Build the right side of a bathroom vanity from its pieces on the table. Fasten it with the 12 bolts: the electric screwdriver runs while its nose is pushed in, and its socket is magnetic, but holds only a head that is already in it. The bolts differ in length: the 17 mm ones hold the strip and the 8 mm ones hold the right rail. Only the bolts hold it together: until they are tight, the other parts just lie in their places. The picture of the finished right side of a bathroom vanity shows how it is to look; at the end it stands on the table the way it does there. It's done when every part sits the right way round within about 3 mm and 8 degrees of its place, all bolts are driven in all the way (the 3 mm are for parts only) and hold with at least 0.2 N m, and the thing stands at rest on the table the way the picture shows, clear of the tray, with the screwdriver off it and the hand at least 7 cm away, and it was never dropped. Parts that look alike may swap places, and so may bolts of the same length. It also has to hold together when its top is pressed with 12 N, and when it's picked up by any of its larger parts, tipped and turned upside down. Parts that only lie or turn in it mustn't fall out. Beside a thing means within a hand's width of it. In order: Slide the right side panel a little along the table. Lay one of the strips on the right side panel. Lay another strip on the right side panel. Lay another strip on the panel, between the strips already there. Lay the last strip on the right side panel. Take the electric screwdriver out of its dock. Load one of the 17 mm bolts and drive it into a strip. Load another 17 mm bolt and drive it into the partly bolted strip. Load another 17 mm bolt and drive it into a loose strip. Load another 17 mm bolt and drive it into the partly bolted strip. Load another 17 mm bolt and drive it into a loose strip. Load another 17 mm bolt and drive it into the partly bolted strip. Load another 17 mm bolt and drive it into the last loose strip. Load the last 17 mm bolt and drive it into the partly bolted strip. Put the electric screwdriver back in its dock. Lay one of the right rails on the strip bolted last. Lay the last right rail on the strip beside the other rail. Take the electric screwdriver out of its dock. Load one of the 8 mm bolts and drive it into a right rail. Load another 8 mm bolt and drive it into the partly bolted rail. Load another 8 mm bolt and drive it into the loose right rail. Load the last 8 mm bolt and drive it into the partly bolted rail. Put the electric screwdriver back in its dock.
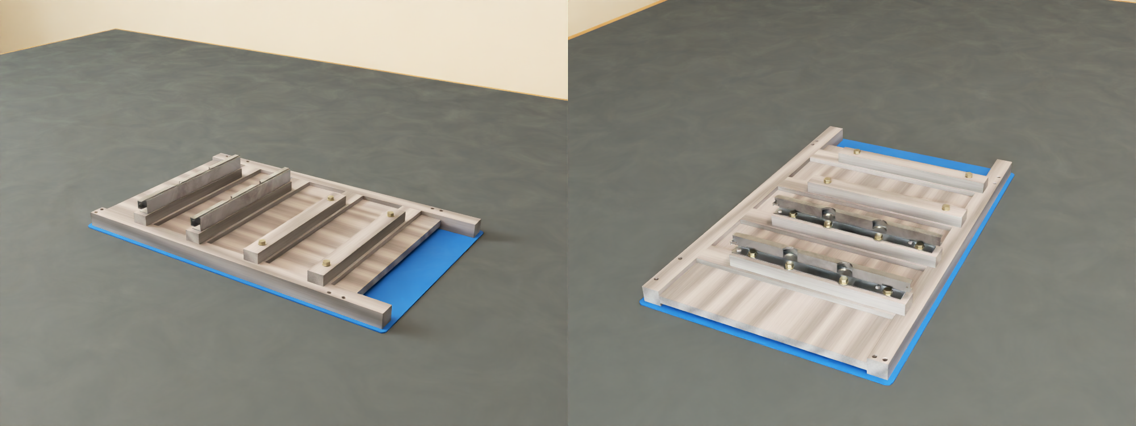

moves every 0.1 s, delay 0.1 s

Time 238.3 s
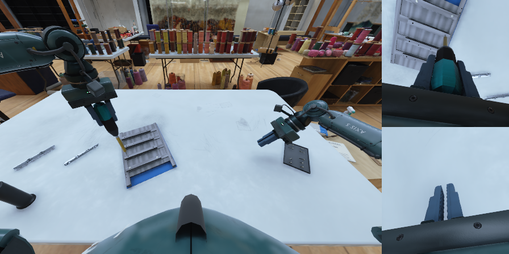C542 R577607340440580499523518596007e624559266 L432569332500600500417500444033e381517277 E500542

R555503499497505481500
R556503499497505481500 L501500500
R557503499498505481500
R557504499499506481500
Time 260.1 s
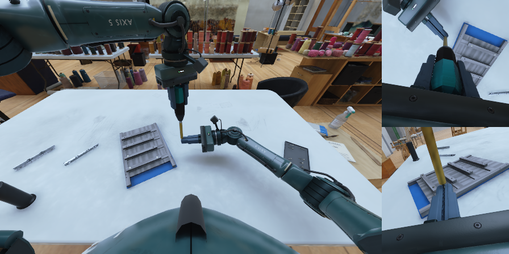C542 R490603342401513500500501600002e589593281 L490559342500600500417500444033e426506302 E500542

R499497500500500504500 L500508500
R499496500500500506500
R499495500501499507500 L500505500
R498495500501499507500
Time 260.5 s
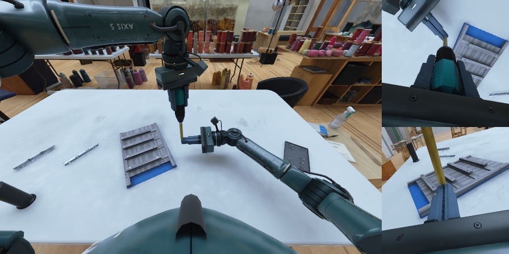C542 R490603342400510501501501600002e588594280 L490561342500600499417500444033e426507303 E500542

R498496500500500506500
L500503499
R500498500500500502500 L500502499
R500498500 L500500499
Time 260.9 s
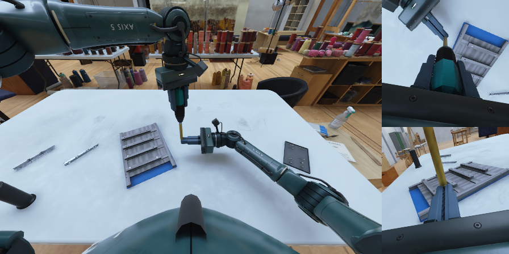C542 R489603342400503500500500600002e586596279 L490561342500600500417500444033e426507303 E500542

L500499499500501500500
hold
hold
hold
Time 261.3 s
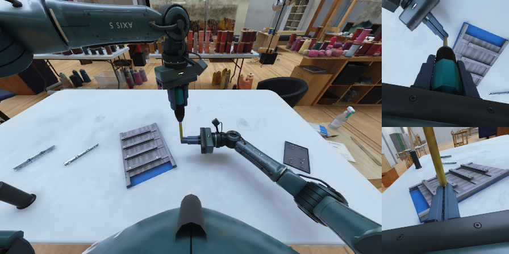C542 R489603342400502500500500600001e586596279 L490560342500600500417500444033e426507303 E500542

hold
hold
hold
hold
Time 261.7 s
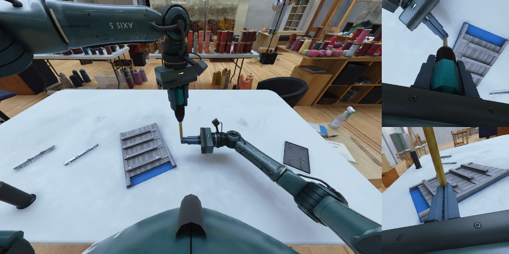C542 R489602342400502500500500600002e586596279 L490561342500600500417500444033e426507303 E500542

hold
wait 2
R500499500500500501514
R500499500500500501507
hold
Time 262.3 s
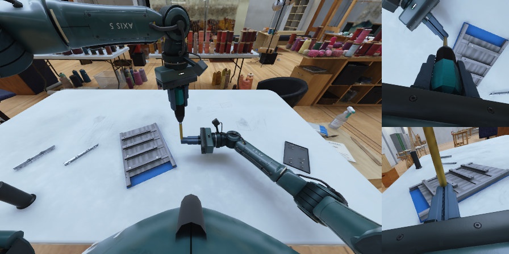C542 R489603342400502500500500600006e586596279 L490561342500600500417500444033e426507303 E500542

hold
hold
R503499500 L500497500
R507499500 L500492500
R516500500496500498500 L495486500
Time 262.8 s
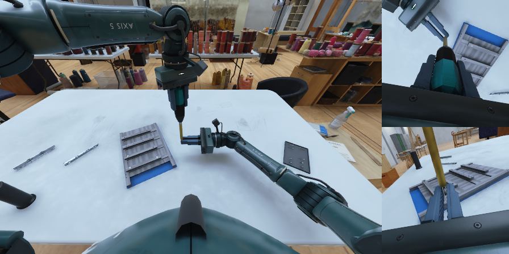C542 R489602342400502500500500600007e586596279 L490560342500600500417500444033e426507303 E500542

R525502499490500495500 L488481500
R535502501480501492500 L474484502
R543502502471503488500 L461491503e471497489
R546502502466505486500 L454501504
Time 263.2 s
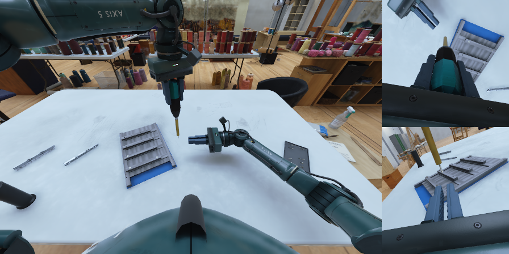C542 R499603342400508500501516599007e593593278 L485555342500600500417500444033e422505301 E500542

R547502501464507485500 L453508504
R547503501463509484500 L456516504
R546503502464511484500 L460521504
R546503502464514484500 L470524502e478511492
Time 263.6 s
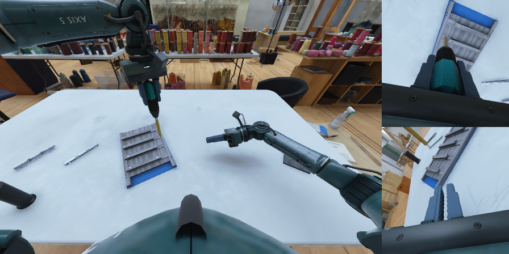C542 R519604342404529500519560578007e608579277 L466558344500600500417500444033e408508296 E500542

R545503502465516484500 L482522500
R545503502465518484500 L492516500
R545503502466520483500 L497511500
R546503502467523483500 L500507500
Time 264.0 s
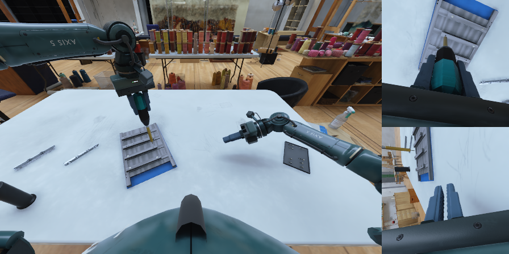C542 R541605343415553501551582525007e618564275 L456568345500600500417500444033e401513294 E500542

R545503502469525483500 L500504499
R545503502471526484500 L500502499
R545503502472528484500
R546503502474530483500
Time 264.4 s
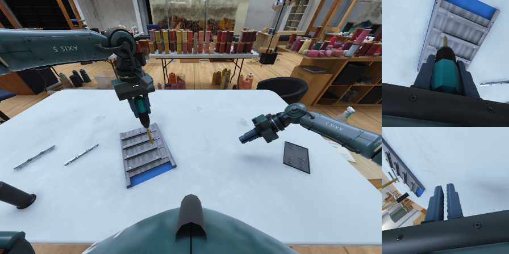C542 R560606344430572501567566468007e622556272 L456570344500600500417500444033e400514294 E500542

R546503502476531483500
R547503502477533483500
R547503502479535483500e504485498
R546503502482536483500 Le501498500
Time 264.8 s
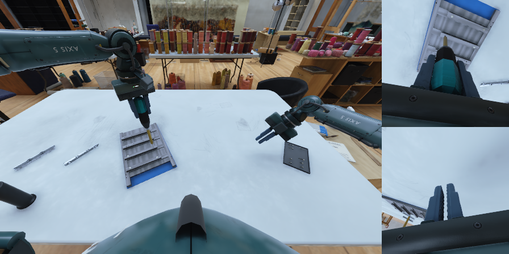C542 R577608345447585501556536425007e623552271 L456570344500600500417500444033e400514294 E500542

R545502502485537483500 L500498500
R545503502487537484500
R546505502489538483500
R545504502491539483500
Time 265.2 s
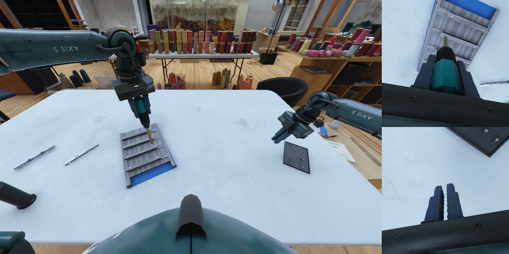C542 R597609345470595502513506401007e624546271 L456570344500600500417500444033e400513294 E500542

R545505502493540483500
R538506501496534486500
R528507501499525489500
R517505501500515493500
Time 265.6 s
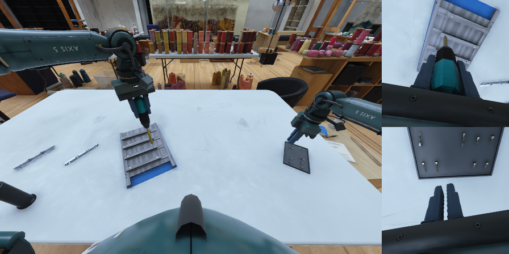C542 R615611346494600501460498408007e624545271 L456570344500600500417500444033e400513294 E500542

hold
R501501500
R500501500500500500500
R500500500
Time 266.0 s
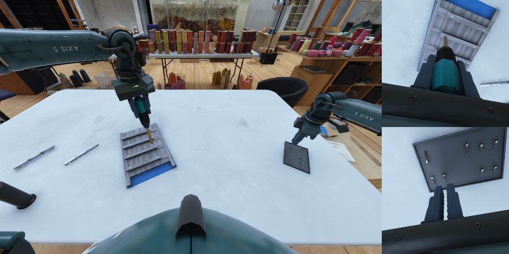C542 R619613346500600501448501415007e624545271 L456570344500600500417500444033e400513294 E500542

hold
hold
hold
hold
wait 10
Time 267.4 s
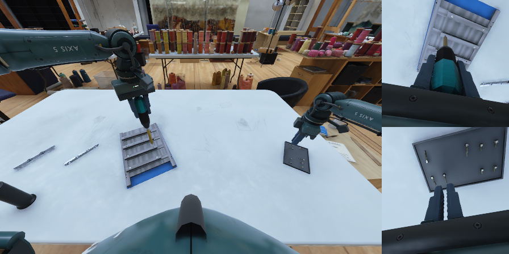C542 R619613346500600501448501415007e624545271 L456570344500600500417500444033e400513294 E500542

hold
hold
hold
hold
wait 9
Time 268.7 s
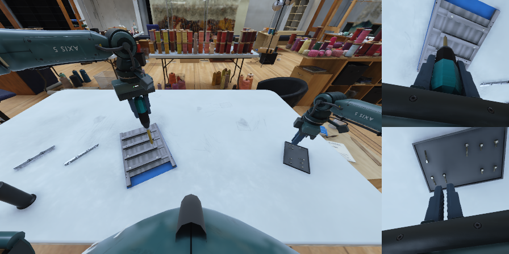C542 R619613346500600501448501415007e624545271 L456570344500600500417500444033e400513294 E500542

hold
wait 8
R500501500 L500499500
R500504500500501500500 L500501500
R500506500500502500500 L501502500
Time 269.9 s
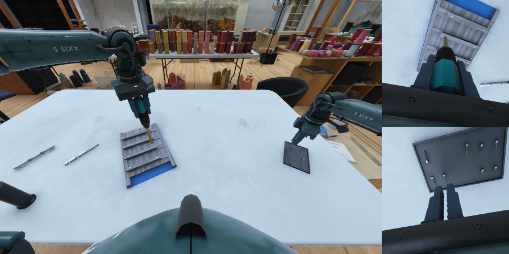C542 R619613346500600501448501415007e624545271 L456571344500600500417500444033e400513294 E500542

R500506500500502500500 L501503500
R500506499 L500502499
R500506499 L500501499
R500506500500501500500 L500500500
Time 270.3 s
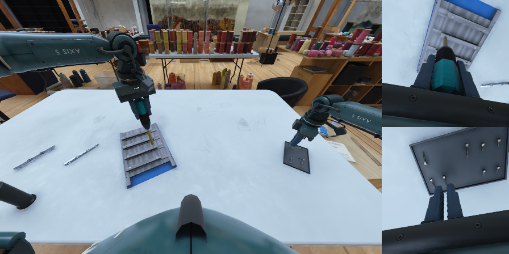C542 R619616346500600501446501416007e624546272 L457572344500600500417500444033e400514295 E500542

R500505501 L500500500
R500506500 L500500500
R499506500 L500500499
R499506500 L500501499
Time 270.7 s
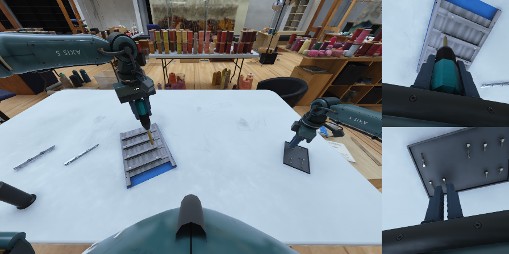C542 R619618346500600501445501416007e624547272 L457573344500600500417500444033e400514295 E500542

R500506500 L500501500
R500506500 L500501500
R500506500 L500501500
R500506500 L500503499
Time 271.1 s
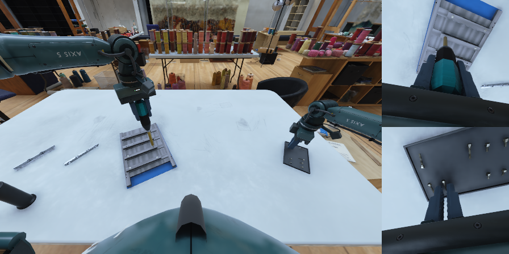C542 R619621346500600501445501416007e623548273 L457574344500600500417500444033e400515295 E500542

R501505500 L500503500
R500504500 L500503500
L500502500
L500502500
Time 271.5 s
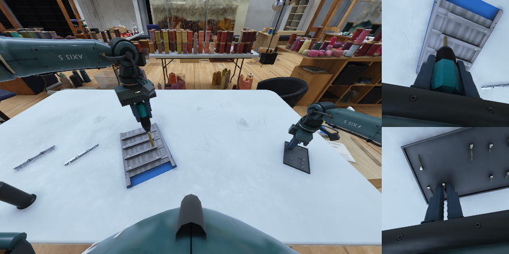C542 R619623346500600501445501416007e623548273 L456575344500600500417500444033e400515295 E500542

L500501500
hold
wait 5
R500501499 L500500500
L500503500
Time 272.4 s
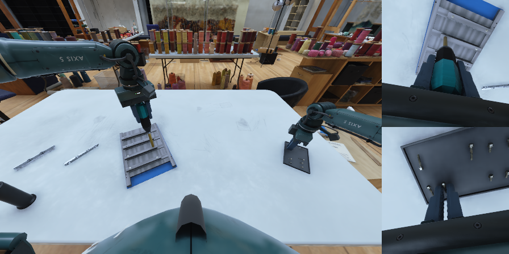C542 R619623346500600501445501416007e623548273 L456576344500600500417500444033e400516295 E500542

R500502499500501500493 L500504500
R500502500 L500506500
R501502501500500500500 L500506500
hold
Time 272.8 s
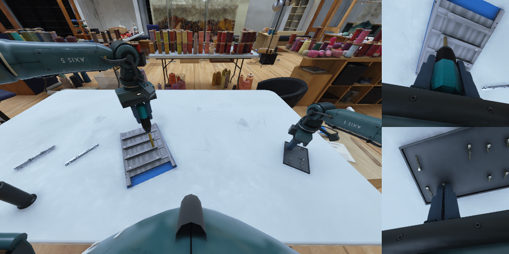C542 R619623346500600501445501417001e623549273 L456577345500600500417500444033e400516296 E500542

hold
hold
hold
hold
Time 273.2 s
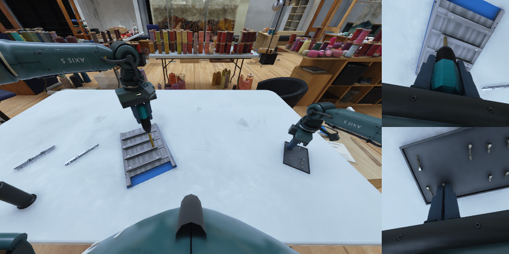C542 R619623346500600501445501417002e623549273 L456577345500600500417500444033e400516296 E500542

L500504500
hold
hold
hold
